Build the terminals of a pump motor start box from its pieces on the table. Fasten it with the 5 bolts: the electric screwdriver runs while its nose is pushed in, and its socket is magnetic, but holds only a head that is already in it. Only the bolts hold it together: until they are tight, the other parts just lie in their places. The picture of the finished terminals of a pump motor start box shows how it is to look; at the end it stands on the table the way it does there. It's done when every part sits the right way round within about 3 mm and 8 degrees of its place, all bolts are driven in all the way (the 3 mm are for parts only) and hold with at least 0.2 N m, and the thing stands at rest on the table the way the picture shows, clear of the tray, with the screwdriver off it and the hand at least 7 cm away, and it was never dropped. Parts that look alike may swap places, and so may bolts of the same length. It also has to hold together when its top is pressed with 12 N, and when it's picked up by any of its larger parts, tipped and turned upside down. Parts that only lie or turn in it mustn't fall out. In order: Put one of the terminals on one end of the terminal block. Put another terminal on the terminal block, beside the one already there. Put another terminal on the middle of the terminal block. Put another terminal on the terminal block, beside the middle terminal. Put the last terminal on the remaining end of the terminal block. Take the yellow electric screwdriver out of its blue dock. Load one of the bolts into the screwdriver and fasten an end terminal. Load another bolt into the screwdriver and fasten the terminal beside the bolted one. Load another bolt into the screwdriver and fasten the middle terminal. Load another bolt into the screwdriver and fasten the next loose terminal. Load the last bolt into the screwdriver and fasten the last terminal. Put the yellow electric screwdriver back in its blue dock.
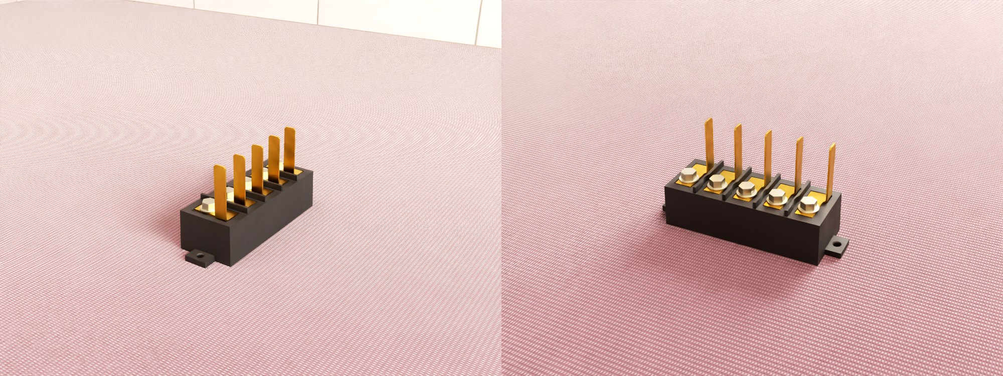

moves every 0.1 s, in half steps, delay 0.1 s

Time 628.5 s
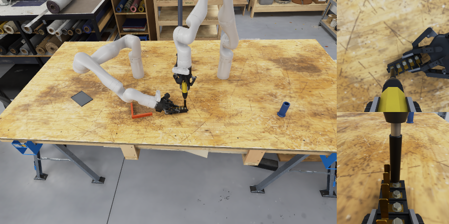C548 R499739477588547507508500400036e369657494 L512695478504600499408504538031e557580529

hold
hold
hold
hold
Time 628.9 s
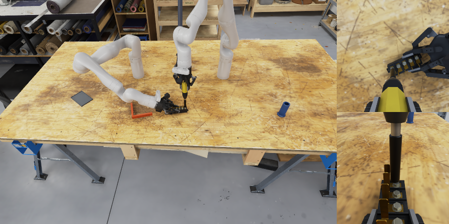C548 R499739477588547507508500400036e369657494 L512695478504600499408504538031e557580529

hold
hold
hold
hold
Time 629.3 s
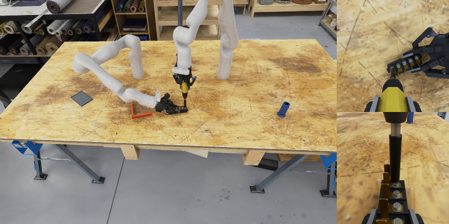C548 R499739477588547507508500400036e368657494 L512695478504600499408504538031e557580529

hold
hold
hold
hold
